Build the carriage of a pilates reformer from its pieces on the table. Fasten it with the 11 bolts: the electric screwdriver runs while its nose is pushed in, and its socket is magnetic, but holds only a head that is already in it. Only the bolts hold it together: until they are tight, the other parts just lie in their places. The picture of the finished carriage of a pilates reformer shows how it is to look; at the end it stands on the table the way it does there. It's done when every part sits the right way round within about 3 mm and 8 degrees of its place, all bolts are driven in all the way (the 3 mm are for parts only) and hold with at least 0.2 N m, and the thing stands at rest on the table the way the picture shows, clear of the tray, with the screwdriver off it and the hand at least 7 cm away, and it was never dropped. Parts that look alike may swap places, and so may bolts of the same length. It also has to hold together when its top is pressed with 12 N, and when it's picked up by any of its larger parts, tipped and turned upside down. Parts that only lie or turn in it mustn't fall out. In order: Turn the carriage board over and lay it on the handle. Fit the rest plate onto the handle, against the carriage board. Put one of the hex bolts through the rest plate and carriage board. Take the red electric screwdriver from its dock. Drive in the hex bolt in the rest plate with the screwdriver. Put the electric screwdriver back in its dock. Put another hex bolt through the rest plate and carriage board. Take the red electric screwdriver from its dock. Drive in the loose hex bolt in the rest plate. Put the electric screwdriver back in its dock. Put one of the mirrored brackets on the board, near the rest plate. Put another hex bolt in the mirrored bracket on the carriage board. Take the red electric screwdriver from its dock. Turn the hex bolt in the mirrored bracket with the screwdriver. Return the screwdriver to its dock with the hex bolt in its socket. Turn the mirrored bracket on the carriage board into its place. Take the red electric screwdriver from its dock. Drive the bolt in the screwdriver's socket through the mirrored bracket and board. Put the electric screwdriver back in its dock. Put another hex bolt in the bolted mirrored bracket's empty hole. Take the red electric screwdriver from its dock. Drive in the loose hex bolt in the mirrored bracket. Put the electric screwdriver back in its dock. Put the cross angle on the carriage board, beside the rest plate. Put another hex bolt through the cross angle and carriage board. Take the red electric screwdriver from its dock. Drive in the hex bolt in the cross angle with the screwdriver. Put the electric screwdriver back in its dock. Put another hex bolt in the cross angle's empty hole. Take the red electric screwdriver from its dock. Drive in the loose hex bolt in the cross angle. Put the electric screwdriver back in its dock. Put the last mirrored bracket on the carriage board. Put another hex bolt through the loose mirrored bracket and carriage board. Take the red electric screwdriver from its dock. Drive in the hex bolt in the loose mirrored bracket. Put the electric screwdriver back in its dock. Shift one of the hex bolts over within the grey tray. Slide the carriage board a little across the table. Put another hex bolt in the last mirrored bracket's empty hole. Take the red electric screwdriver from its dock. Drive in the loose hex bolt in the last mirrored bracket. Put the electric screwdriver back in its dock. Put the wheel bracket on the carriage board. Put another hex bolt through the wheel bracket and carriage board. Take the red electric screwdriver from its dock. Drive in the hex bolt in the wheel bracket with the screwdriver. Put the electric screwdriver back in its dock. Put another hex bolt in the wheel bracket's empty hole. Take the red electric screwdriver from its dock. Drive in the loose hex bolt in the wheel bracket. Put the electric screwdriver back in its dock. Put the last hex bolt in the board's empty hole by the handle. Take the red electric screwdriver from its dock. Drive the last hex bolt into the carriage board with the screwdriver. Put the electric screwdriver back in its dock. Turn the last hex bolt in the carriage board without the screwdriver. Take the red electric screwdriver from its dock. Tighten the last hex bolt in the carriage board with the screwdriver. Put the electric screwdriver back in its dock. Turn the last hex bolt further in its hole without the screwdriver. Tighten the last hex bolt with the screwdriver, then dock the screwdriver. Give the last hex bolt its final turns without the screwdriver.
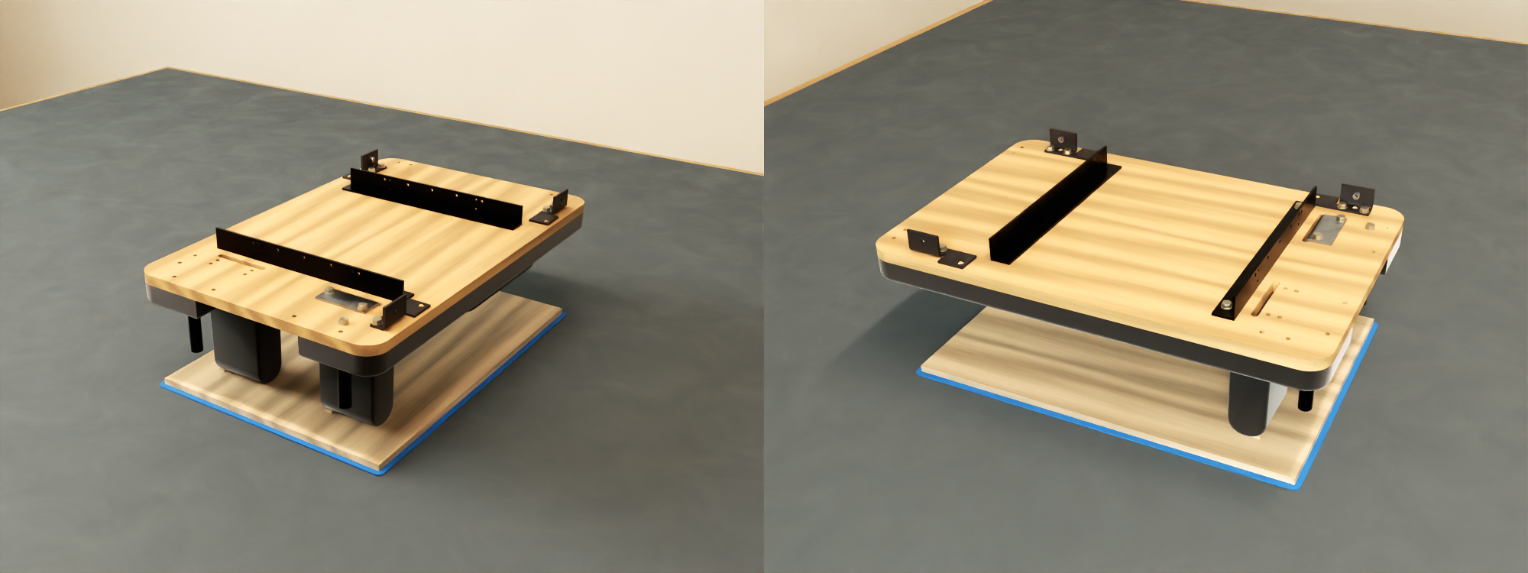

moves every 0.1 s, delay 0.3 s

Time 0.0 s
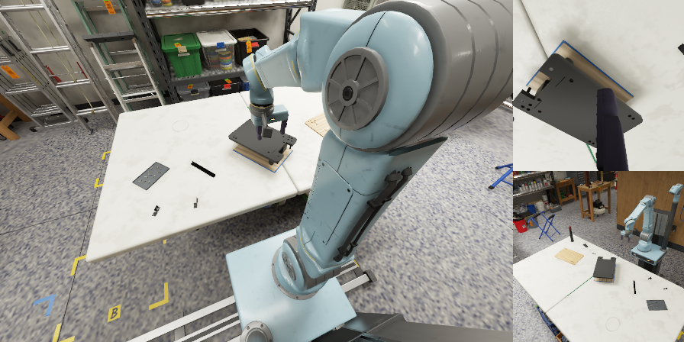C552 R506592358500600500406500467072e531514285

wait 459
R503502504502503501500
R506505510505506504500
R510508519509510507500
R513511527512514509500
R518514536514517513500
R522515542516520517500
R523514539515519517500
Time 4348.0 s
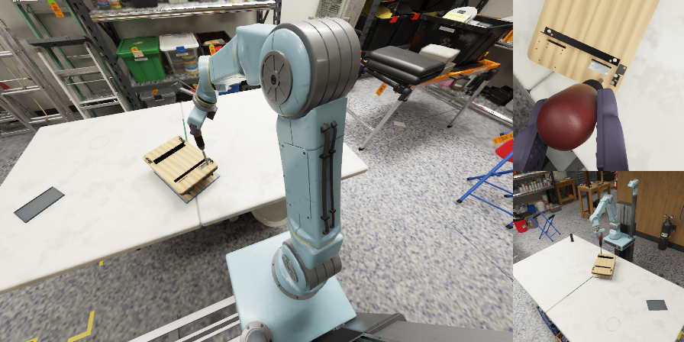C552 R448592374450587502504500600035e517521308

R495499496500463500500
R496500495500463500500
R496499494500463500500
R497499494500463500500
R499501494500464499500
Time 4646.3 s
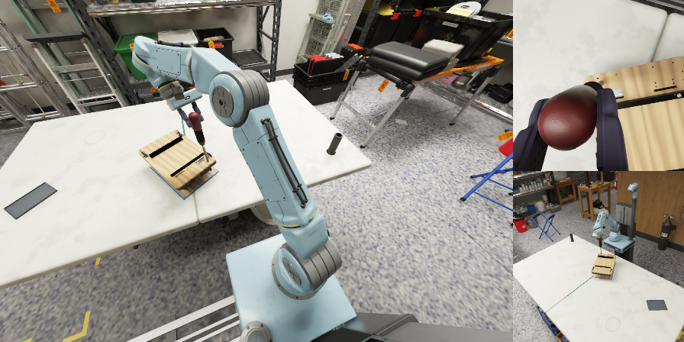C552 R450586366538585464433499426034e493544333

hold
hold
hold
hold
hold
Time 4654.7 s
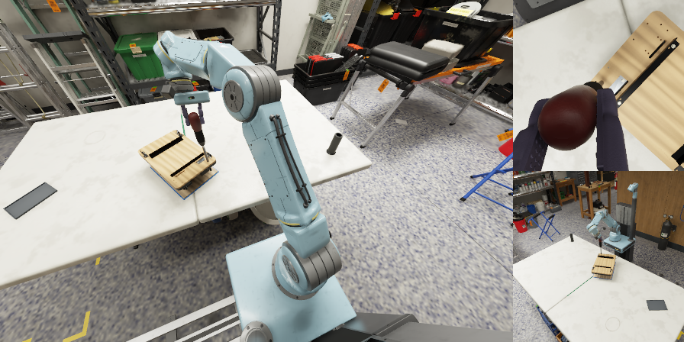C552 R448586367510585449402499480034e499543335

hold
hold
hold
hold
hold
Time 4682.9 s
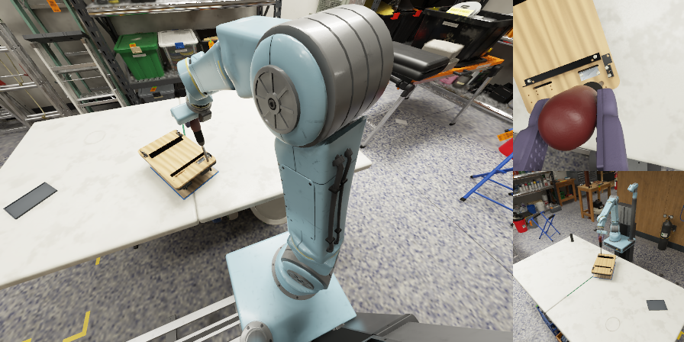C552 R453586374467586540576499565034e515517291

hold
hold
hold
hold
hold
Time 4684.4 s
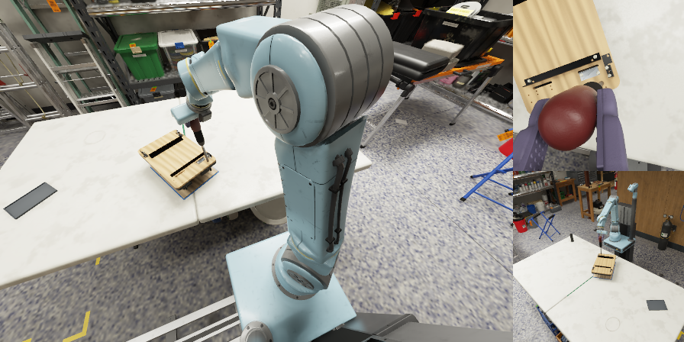C552 R453586374467586540576499565034e515517291

hold
hold
hold
hold
hold
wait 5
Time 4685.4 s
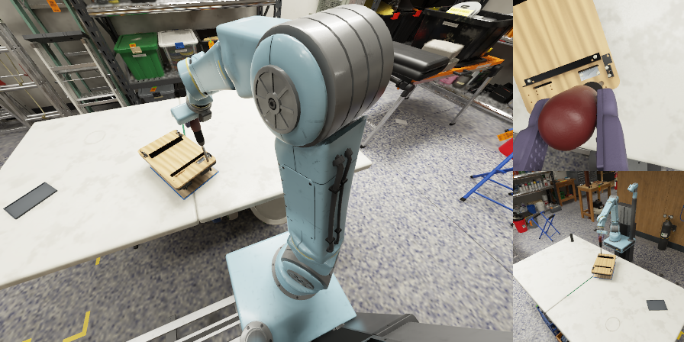C552 R453586374467586540576499565034e515517291

hold
hold
hold
hold
hold
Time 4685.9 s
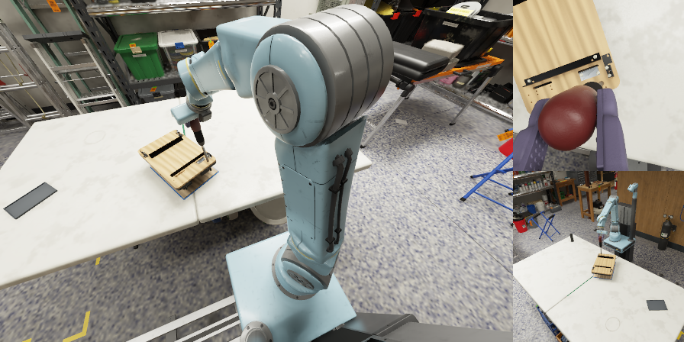C552 R453586374467586540576499565034e515517291

hold
hold
hold
hold
hold
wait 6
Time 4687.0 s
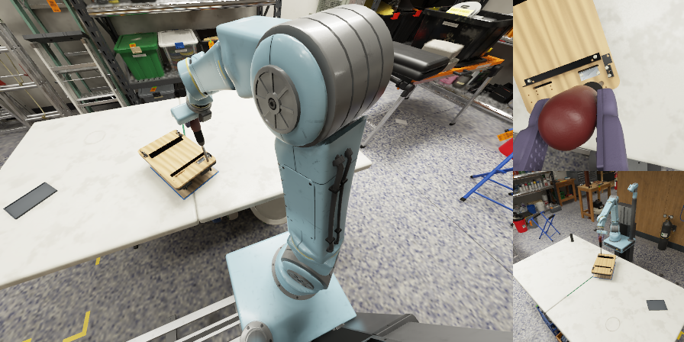C552 R453586374467586540576499565034e515517291

hold
hold
hold
hold
hold
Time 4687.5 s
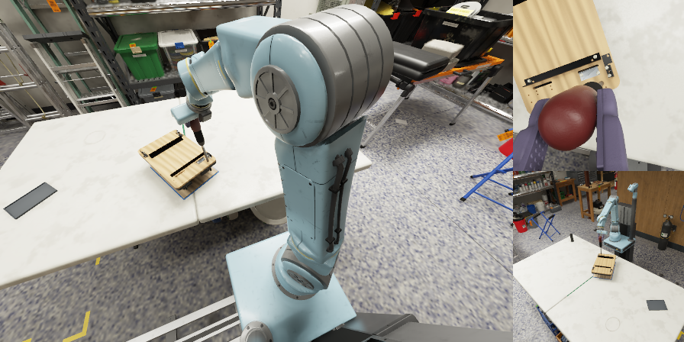C552 R453586374467586540576499565034e515517291

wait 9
R500498499500499500500
R499498499500497500500
R500496499500496500500
R500495500500497501500
R500495500500498501500
R500497500
R500497500
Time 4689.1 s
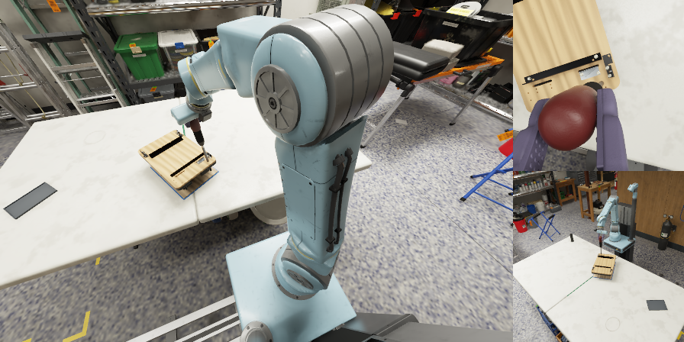C552 R453585374466586539573499568034e515517291

R500496500
hold
hold
hold
hold
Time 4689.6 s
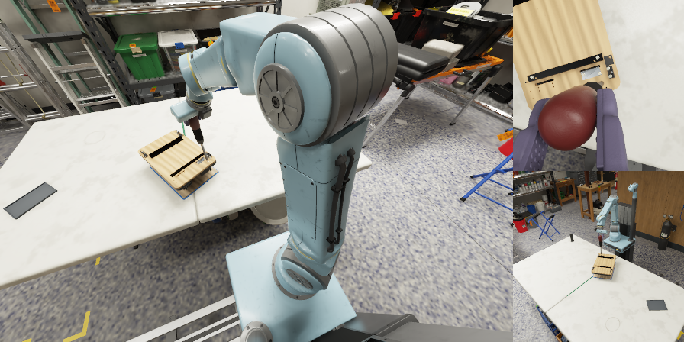C552 R452583374464585538572499569034e516517291

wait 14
R500494500
R500488500
R503484505
R508485512
R515490521500499500500
R520497529500498500500
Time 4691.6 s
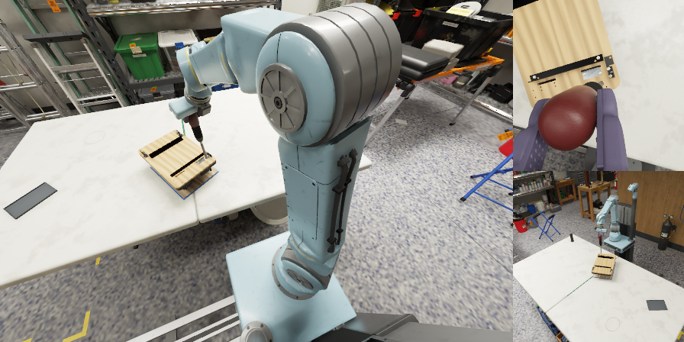C552 R452580374464585538572499569034e516517290

R523500535500498500500
R524499538500498500500
R526499539500498501500
R526501540500498501500
R527502540500498500500
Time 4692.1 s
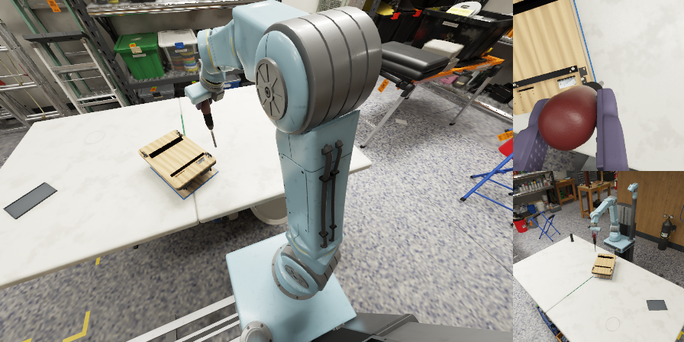C552 R462577389464585537570499571034e516518296

R527503539500498500500
R527502537500498501500
R527500537500498501500
R524499533
R520498528500499500500
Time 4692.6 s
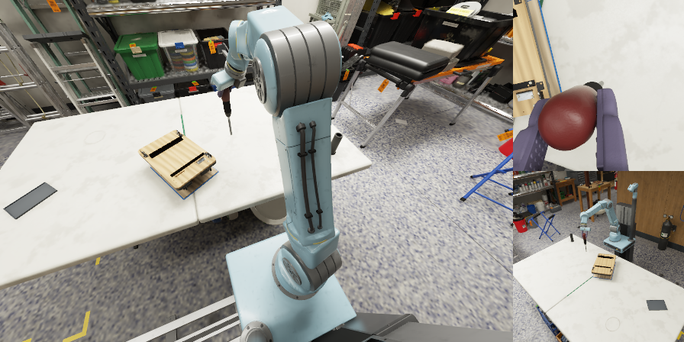C552 R477578410462585535567500574034e514523312

R515498520
R512499514501499500500
R508500509
R504499506
R502498504
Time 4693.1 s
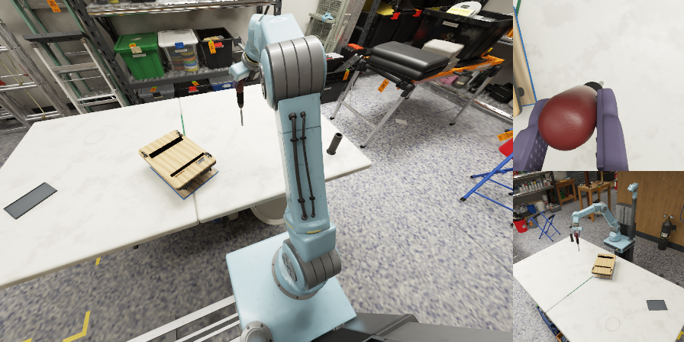C552 R488578425460585534566500575034e517530326

R501499503
hold
hold
hold
R501499500
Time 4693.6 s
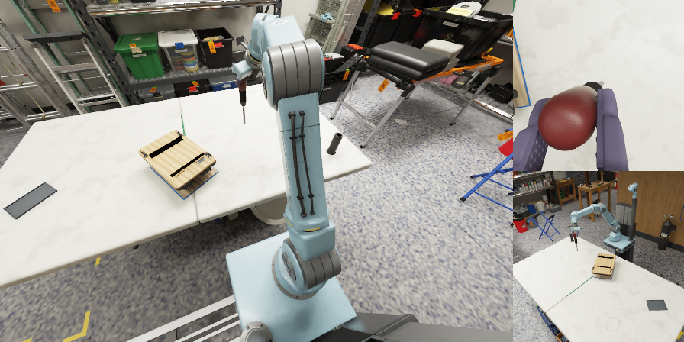C552 R490578428460585535565500576034e517532329

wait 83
R500499499
R496499495499499500500
R492499490499498500500
R486500483500497500500
R482500475500496500500
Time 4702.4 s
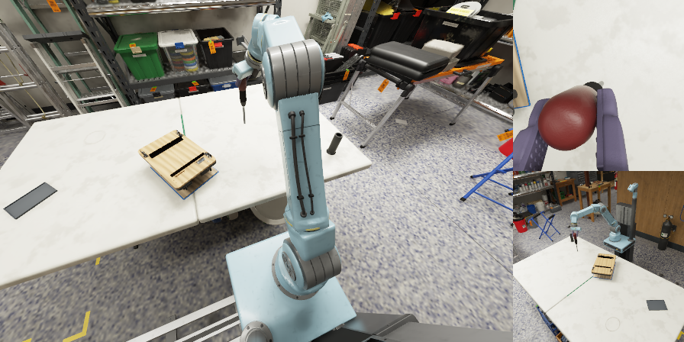C552 R490578428460585535565499576034e517532329

R477500469500495500500
R473501465499494500500
R471500462499494499500
R472498462499494499500
R472497461499494500500
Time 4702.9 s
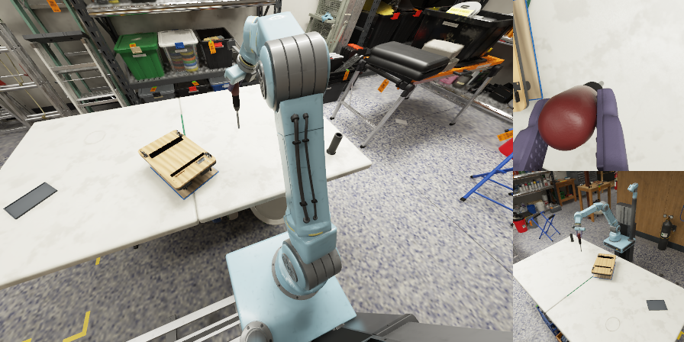C552 R482578418458585532560499580034e516528321

R472499461499494500500
R473500461500494500500
R473500460500494500500
R472499461500494500500
R471499462499493500500
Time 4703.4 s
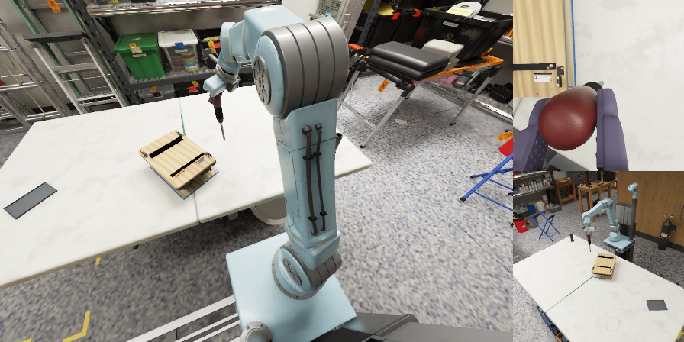C552 R466578397456586526551500586034e515522308

R471498462499493500500
R472497462500494501500
R472497462500494501500
R472497463500494500500
R471498462500494500500
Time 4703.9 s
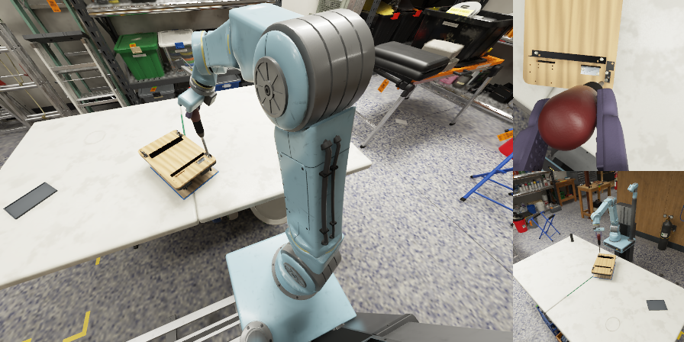C552 R450578376453586520540500592034e515518297

R471499461500494501500
R472501462499494501500
R473500462500494501500
R475498466500494501500
R478497471500495500500
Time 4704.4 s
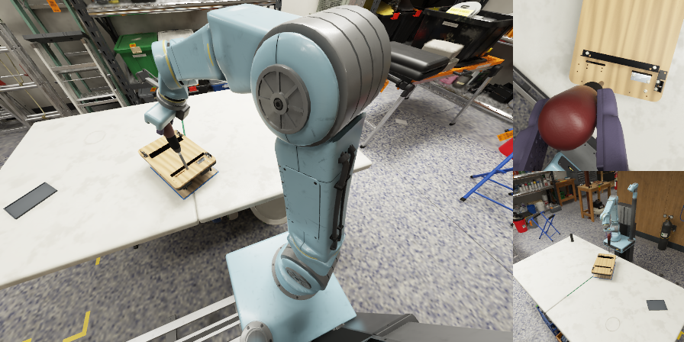C552 R434578355451586516529500596034e515517290

R483498480500496500500
R488498486
R492499491500498501500
R495500493
R498500495
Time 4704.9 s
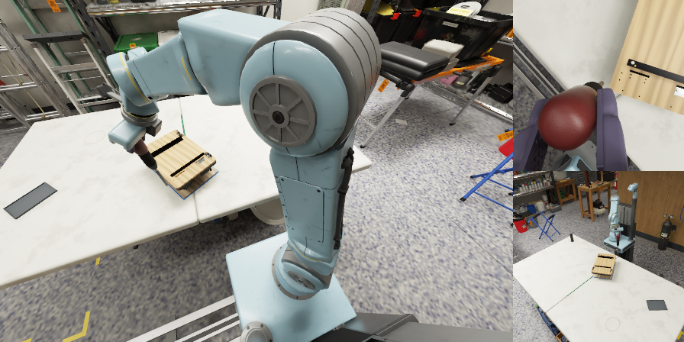C552 R421577338449585511520500598034e513517288

R500499497
hold
R500499499
hold
hold
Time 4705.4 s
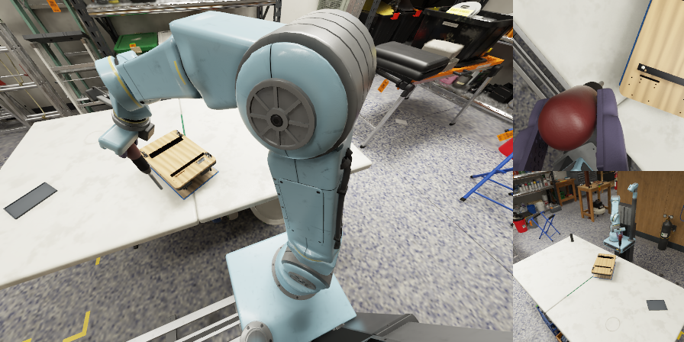C552 R418577335448585510518500598034e512517287

hold
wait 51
R502499502500498499500
R505500505500494498500
R508500510500489496500
R512499515501484495500
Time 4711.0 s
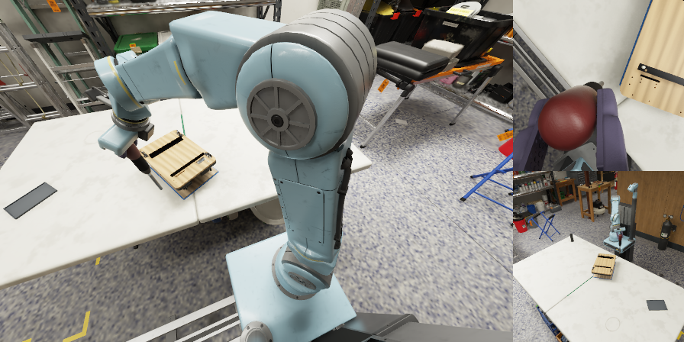C552 R418577335448585510518500598034e512517287

R515499520502479494500
R517499523501475494500
R518500525500473495500
R520499525500472496500
R521498524499471496500
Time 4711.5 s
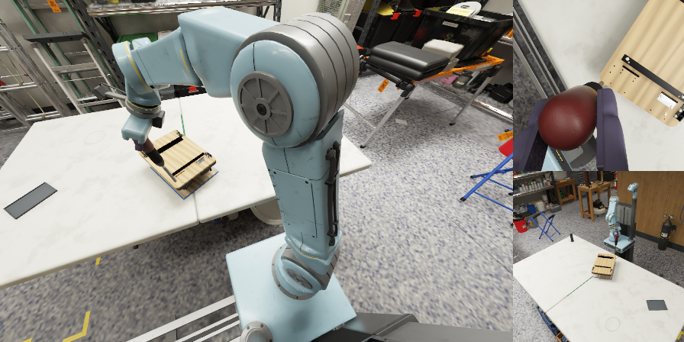C552 R424577342455589498489497599034e510518292

R520499523498471497500
R520500525498472499500
R520501524497472501500
R519501523496472502500
R518500522495472502500
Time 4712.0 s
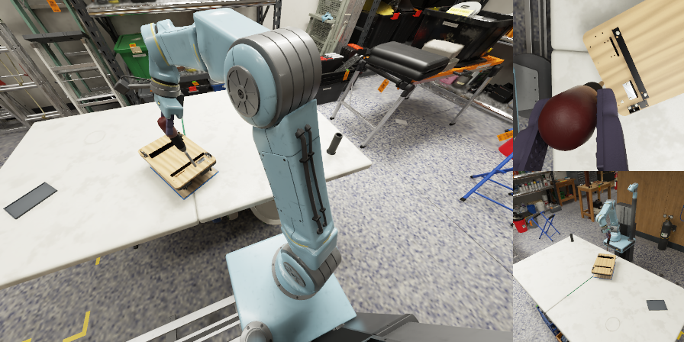C552 R436577355469592475439501579034e506523306

R517499521494474503500
R515498520494477504500
R513501516496482504500
R508507510497489502500
R504510504498494501500
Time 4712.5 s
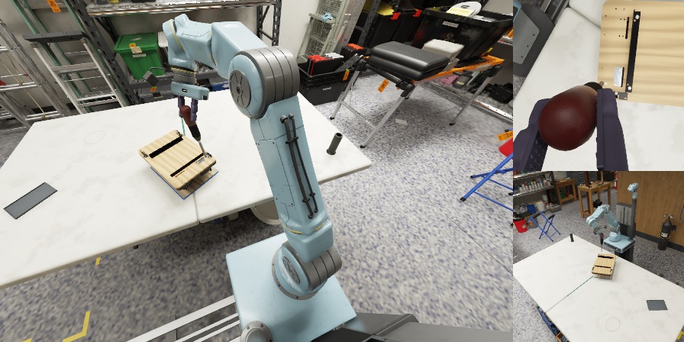C552 R446577367482588455408502539034e505532324

R501508501
R501505500
R500503499
hold
hold
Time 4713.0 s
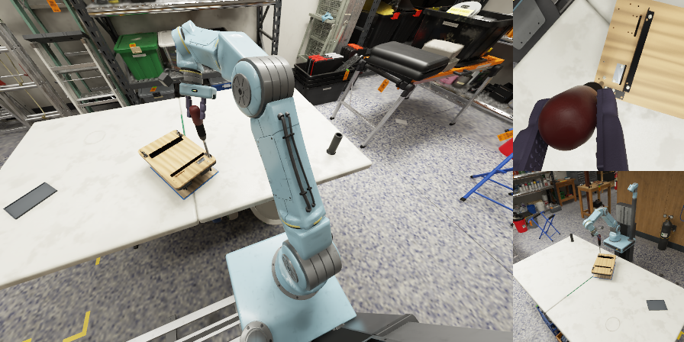C552 R449581371487585449403499524034e505538332

R500499500
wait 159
R500497500
R500491500
R504485501
R516482503501497500500
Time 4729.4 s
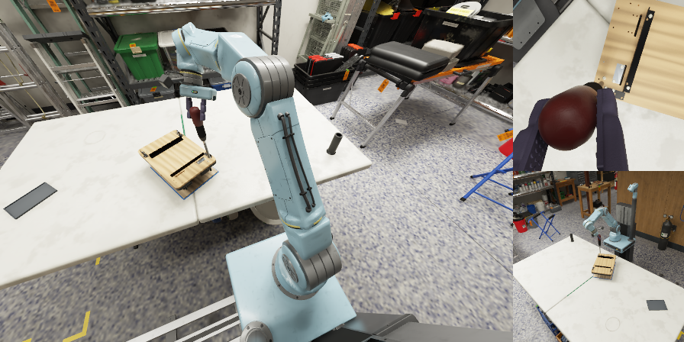C552 R449581371487585449403499525034e505538332

R529485506501495500500
R540492509502492500500
R548499511502490500500
R553500511502490500500
R554499510502489499500
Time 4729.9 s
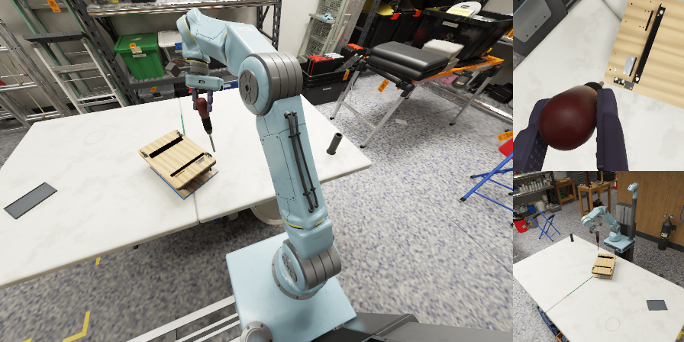C552 R458575373489586450402499519034e508536331

R555499511502489499500
R553499512502489500500
R554499512501489499500
R553499511501489499500
R552499511501489499500
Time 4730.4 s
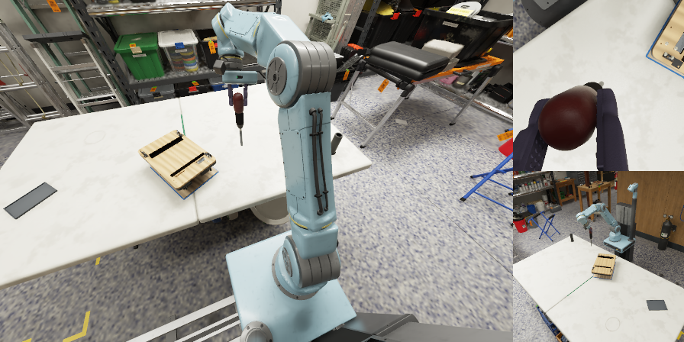C552 R487575379499588452400499500034e521532330

R552498511501489499500
R550499511501489499500
R552499512500488499500
R553498512500489499500
R554497512500489499500e519503504
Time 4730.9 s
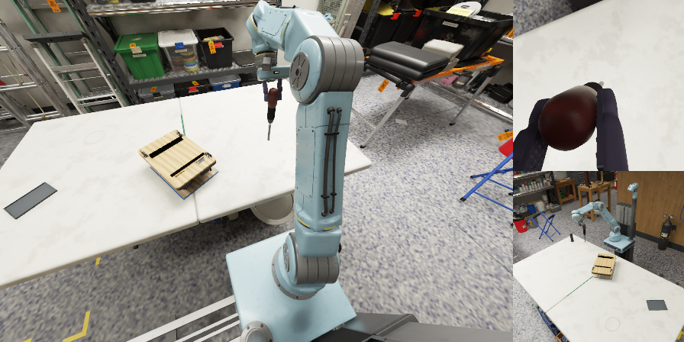C552 R515574384510589455402500479034e531530329

R556495512500489499500
R554496513500489499500
R555497512499489499500
R556498512499489499500
R555498513499489499500
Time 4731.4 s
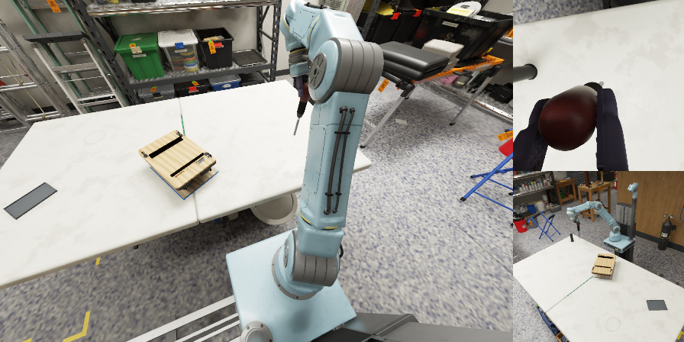C552 R545573391520588458409501459034e540532331

R553498513499489498500
R553499512498489498500
R551499511498489499500
R546500510498491499500
R538500509499492498500
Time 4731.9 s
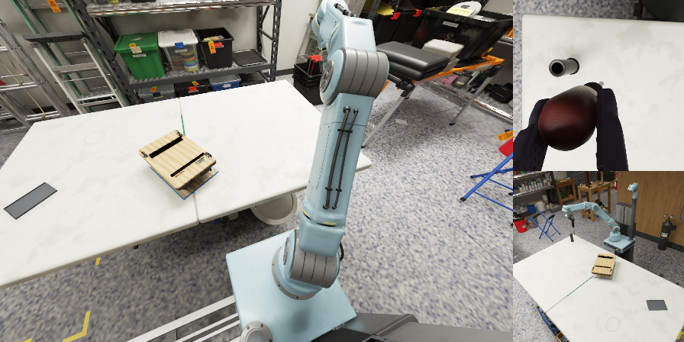C552 R575572397530587461420501441034e549537336

R528502507499494498500e514510506
R518504505499496499500
R510507503500498500500
R503508502
R501505500
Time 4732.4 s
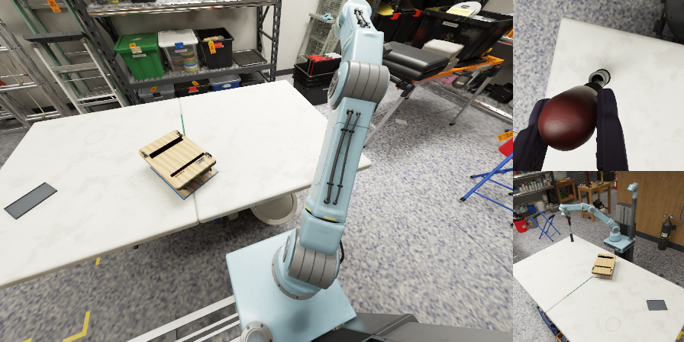C552 R596573402537585462429500430034e557544343

R500503500
R499501500
hold
hold
hold
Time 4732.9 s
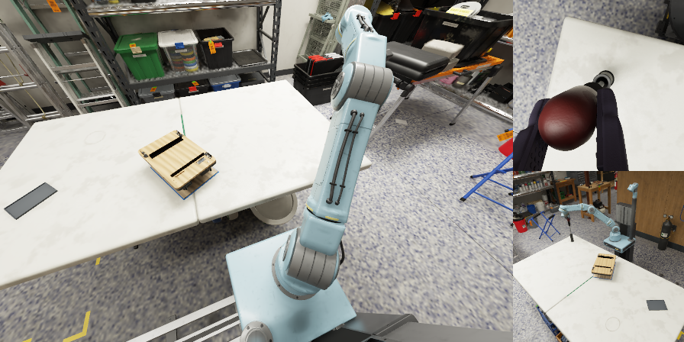C552 R598576402538585463430500429034e559545343

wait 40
R500502500
R500508500
R501516499
R501526499
R500533499
R499537500
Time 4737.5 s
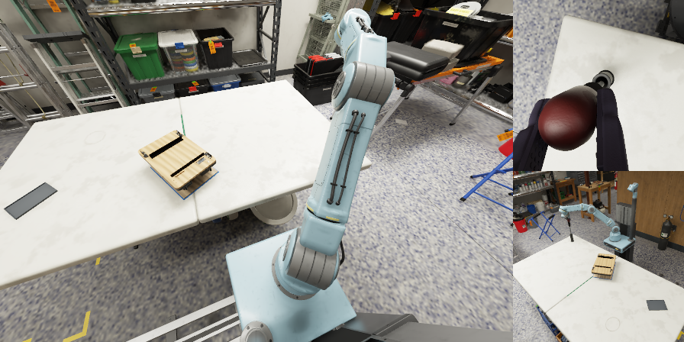C552 R598579402538585463430500429034e560545343

R500535500
R500531500
R500525500
R499518500e507505500
R499511500
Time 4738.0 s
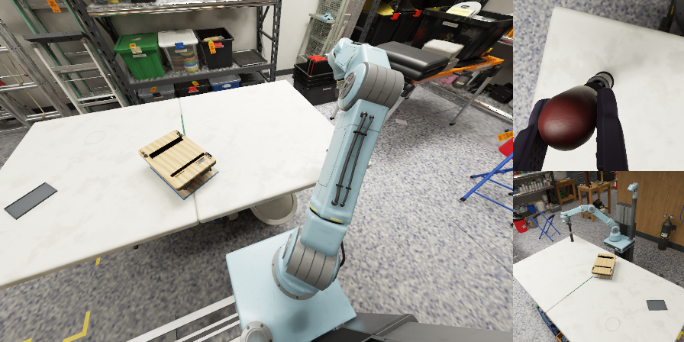C552 R598598402538585463430500429034e564545341

R500505500
hold
hold
hold
hold
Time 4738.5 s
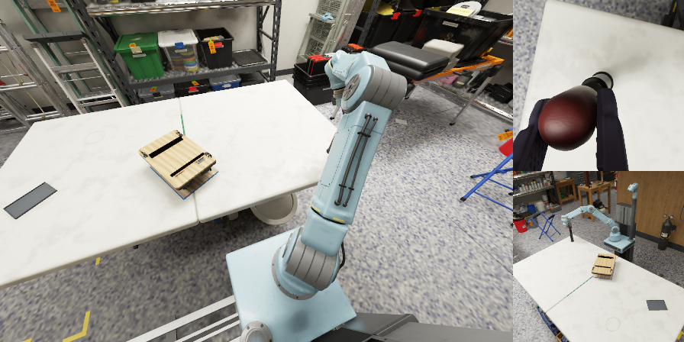C552 R598605402537585463430500429034e566547342

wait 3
R500500500
R500502500
R501504500
R501504500
R500502500
R500501500
hold
R500500500
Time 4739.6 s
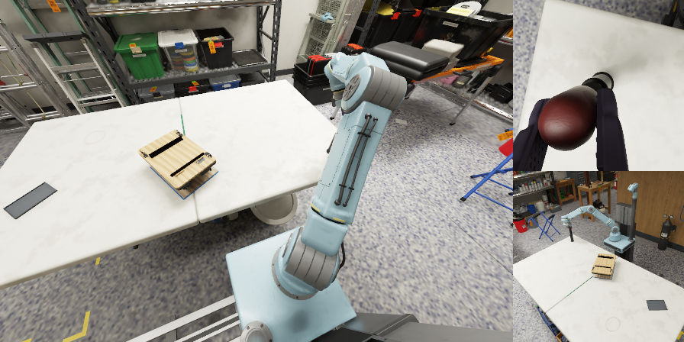C552 R598607402537585463430500429034e567547342

hold
R499500500
hold
R500500500
R501501500
hold
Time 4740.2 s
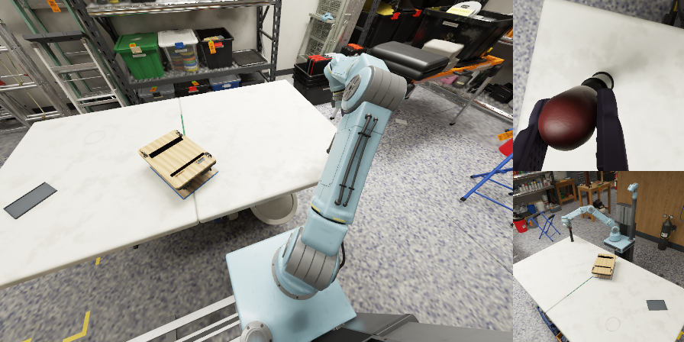C552 R598607402538585463430500429034e567547342

hold
R501501500
hold
R500499500
hold
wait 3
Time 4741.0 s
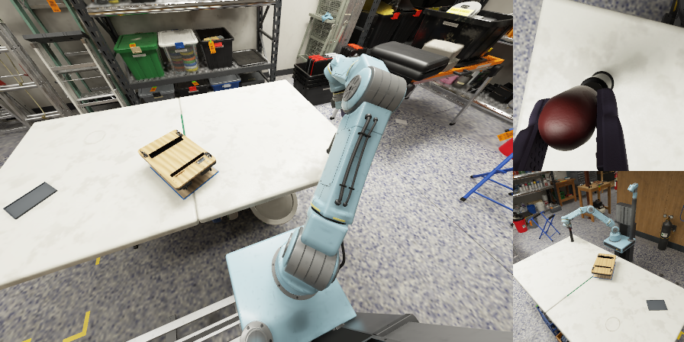C552 R598608402537585463430500429034e567548342

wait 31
R501499500500500500514
R501499500500500499512
R501500500500500499500
hold
hold
R499500499
R498500498
R498498498
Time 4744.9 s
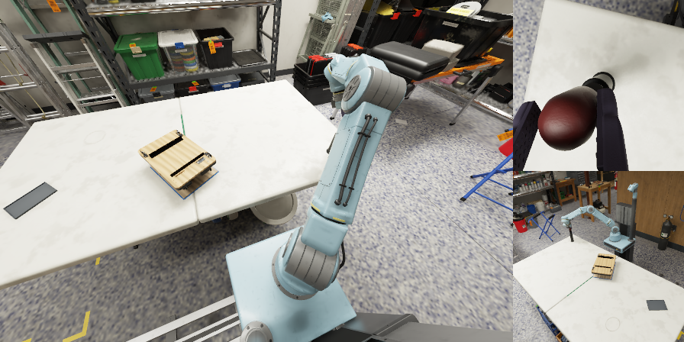C552 R599608402538585463430500429046e567548342

R499496498
R499491498
R499486499
R499480500
R500476500
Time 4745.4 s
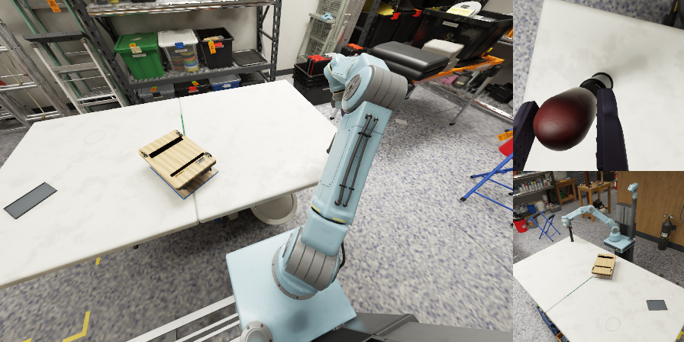C552 R598607402538585463430500429047e567547342

R499473500
R499474500
R499478500
R496484498500499501463
R483491496500498502500
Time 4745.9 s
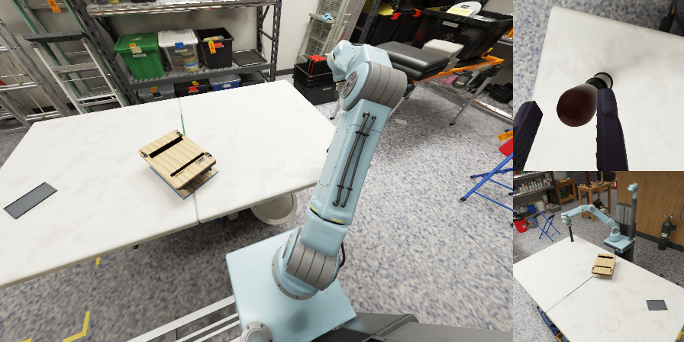C552 R598596401538585463430501429047e564544340

R470497494501497503500
R460504492501496505500e493485484
R454509489502495506500
R450511487502495506500
R446511486502495506500
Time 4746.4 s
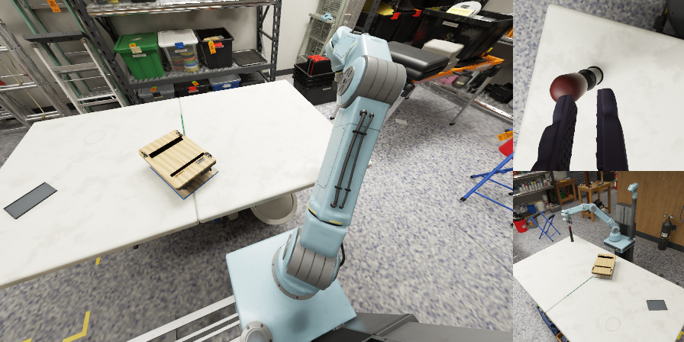C552 R590588400537586465432499427010e559540337

R445512487502495506500
R446513487502495506500e491491489
R447512488502495506500
R449512488503494506500
R451514488503494506500
